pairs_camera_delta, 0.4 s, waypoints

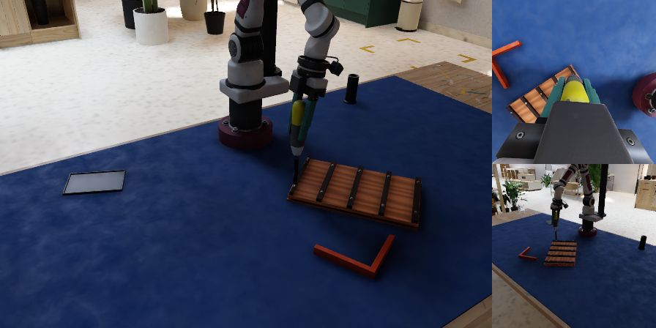R 119 -75 1013, -17 89 42, -52 -44 73, 33. Camera 653, 1 -85 -53

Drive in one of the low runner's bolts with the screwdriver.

position x=-1 y=-7 z=-4 rotation rx=+0.2 ry=-0.5 rz=+0.7 grip=-10
